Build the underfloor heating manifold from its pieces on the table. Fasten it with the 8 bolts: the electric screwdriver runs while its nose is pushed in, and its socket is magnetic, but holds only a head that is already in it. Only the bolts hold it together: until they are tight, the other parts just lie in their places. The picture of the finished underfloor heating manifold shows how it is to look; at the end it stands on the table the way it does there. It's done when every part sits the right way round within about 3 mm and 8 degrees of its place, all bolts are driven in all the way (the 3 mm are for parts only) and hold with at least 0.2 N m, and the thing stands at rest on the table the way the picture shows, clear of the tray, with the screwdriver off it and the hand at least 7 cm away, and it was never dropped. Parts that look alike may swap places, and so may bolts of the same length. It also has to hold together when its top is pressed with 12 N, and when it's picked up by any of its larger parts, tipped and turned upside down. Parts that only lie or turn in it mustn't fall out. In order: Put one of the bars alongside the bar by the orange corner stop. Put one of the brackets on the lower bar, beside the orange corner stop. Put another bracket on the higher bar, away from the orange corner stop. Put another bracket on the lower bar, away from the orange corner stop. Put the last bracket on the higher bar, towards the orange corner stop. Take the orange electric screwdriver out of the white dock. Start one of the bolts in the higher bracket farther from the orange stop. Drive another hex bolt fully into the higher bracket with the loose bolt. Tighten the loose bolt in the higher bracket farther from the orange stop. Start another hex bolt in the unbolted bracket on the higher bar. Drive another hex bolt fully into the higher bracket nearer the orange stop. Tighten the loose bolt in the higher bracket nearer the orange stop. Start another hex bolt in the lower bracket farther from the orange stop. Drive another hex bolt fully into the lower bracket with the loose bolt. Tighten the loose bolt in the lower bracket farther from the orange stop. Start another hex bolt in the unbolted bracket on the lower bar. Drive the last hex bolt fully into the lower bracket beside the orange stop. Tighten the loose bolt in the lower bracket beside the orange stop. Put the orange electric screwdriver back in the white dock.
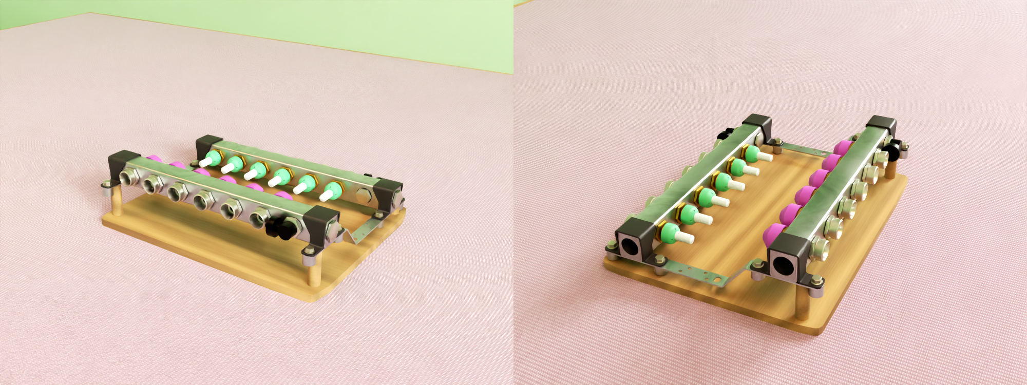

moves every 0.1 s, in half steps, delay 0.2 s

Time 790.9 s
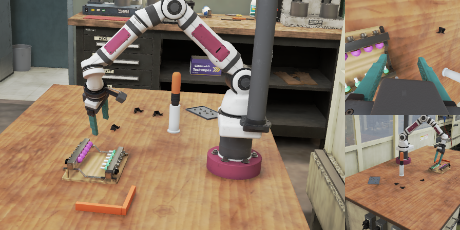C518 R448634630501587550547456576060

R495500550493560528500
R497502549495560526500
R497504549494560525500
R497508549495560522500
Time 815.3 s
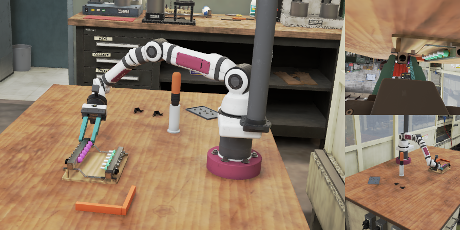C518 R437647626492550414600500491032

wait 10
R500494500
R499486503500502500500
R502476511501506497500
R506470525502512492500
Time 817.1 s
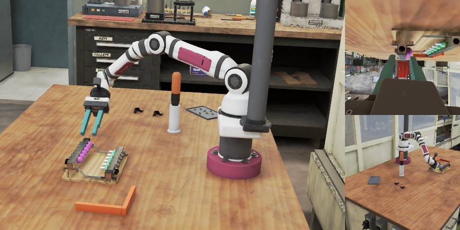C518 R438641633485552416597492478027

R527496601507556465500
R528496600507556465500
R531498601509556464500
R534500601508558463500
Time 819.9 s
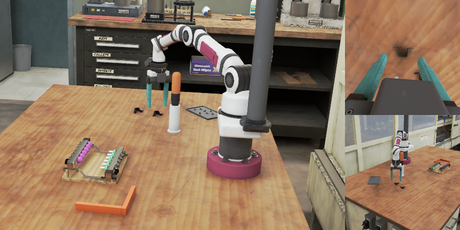C518 R491650737501600498411500454060

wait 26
R500500500500500500473
R499504498499500498500
R499508498
R499516498497500499500
R499520498496500498500
R502522499
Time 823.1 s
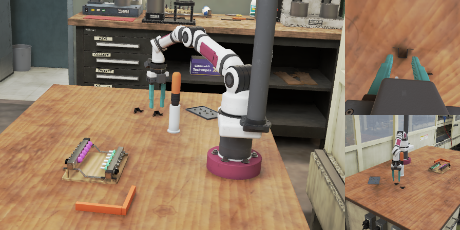C518 R491652737501600497411500454033

R500522500499500498500
R502520499
R500516500
R500510500
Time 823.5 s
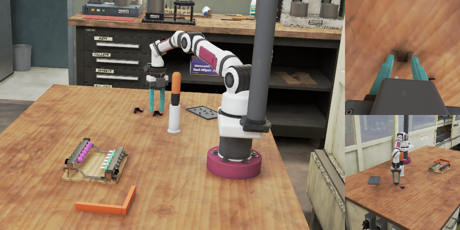C518 R491656736503600496411501454033

R500508500
hold
hold
hold
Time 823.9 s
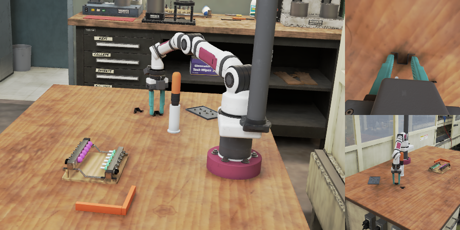C518 R491658736503600496411501454033

R498500501500500500476
hold
R500500500
hold
hold
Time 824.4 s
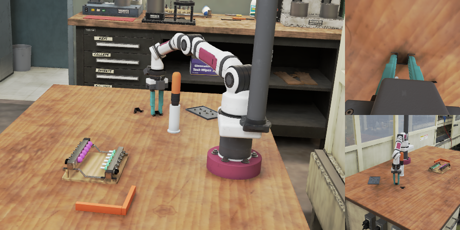C518 R491658736503600496411501454020

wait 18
R500498500
R499494498
R498488497500496500500
R496478486500488500500
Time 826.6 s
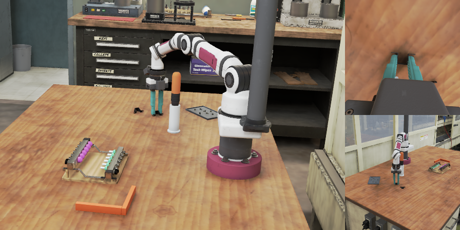C518 R491657736503600496411501454019

R492468472500476500500
R487466456500462500500
R486470443500448500500
R484486432499440503500
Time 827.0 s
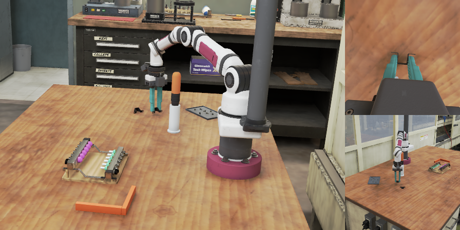C518 R489652731503600498419501441019

R485504429499440503500
R487520437498448501500
R490530452500458500500
R494530471498474501500
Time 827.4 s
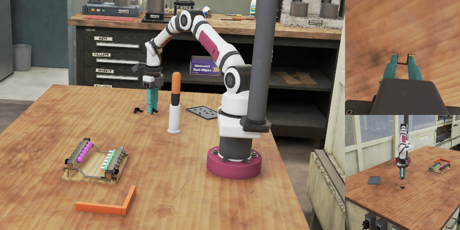C518 R486652718502600500449501414019

R496524486499486503500
R497516495
R499510498
hold
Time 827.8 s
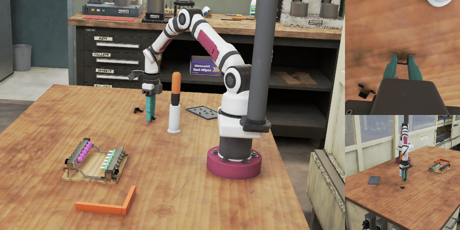C518 R485657714501600500461500408019

R501502502500500500514
R500500500500500500513
R500500500
hold
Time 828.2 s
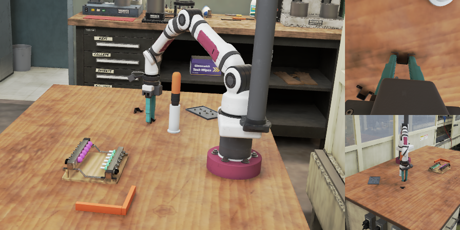C518 R485658714501600500461500408033

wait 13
R500498500
R500494500
R500486500501500497528
R500480500
R500476500497500495500
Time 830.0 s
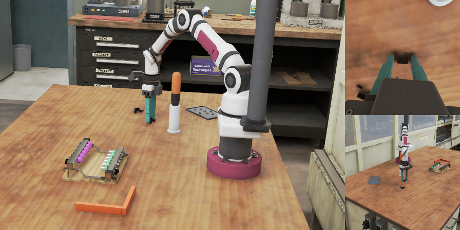C518 R485657714501600500461500408032

R498476501494500490500
R498478504493500485500
R498486504493500481500
R497492502494500483500
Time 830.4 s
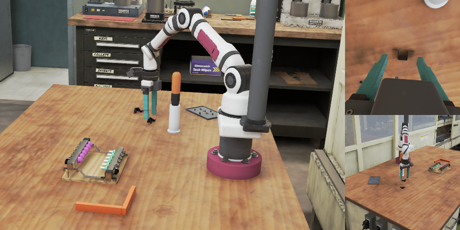C518 R485652714507600497461500408060

R496498500495500489500
R498498501497500495500
hold
R500500500
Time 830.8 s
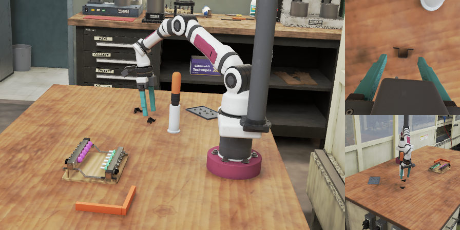C518 R484650715517598493461500408060

hold
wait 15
R500500500499500498473
R500504500
R502508499
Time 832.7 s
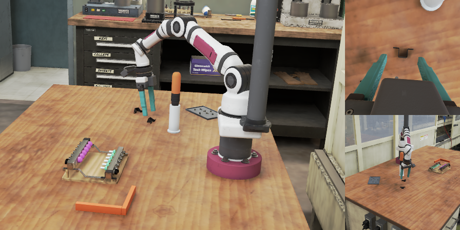C518 R484650715517598493461500408060

R501514497502500499500
R502520496
R502524496
R503524498
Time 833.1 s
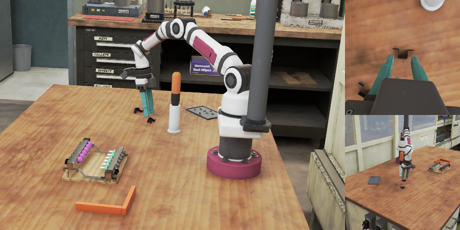C518 R485653714518598493461501408033

R502520499
R503514501
R501510502
R502506499
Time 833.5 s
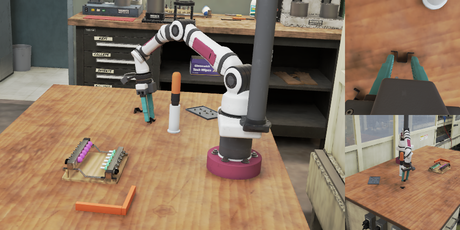C518 R485657714518598493461501408033

hold
R500500500
hold
R500500500500502500476
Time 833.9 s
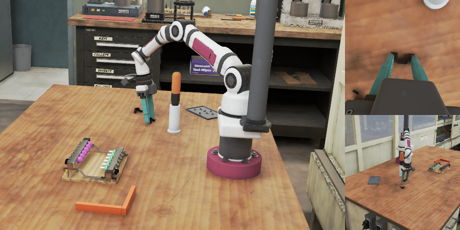C518 R485658714518598493461501408033

hold
R500500500500500500500
hold
hold
hold
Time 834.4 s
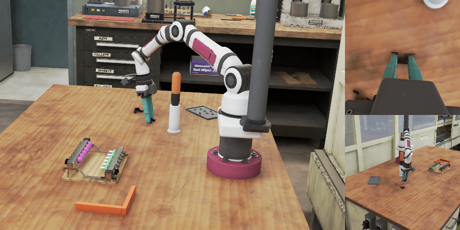C518 R485658714518598493461501408019

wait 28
R500498500
R499492498
R494484490498494504500
R486474473493486511500
R476468454488474519500
R468464433482464528500
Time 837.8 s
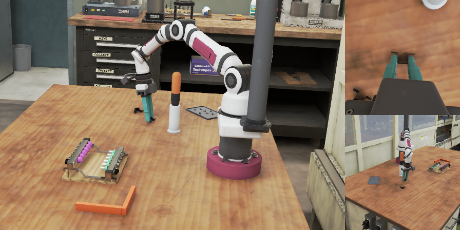C518 R484656713516598493463499407019

R462466415478456532500
R458468404475452536500
R456472398475450539500
R461476397473448540500
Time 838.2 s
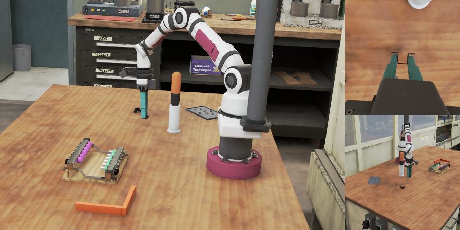C518 R478649698500599484491484402019

R465478397473448540500
R471480398473448540500
R475484398473448540500
R478486396473448540500
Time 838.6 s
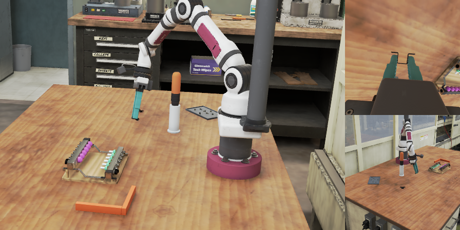C518 R470644677483592465532471410019

R482488394475448539500
R486490393475448539500
R492492395473448540500
R494496398473448540500
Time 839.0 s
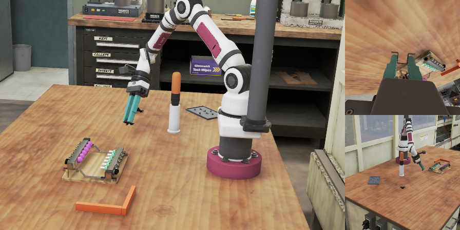C518 R466641656477579443569472433019

R496500402475448539500
R496506406475450536500
R498512419478456532500
R499518437482466525500
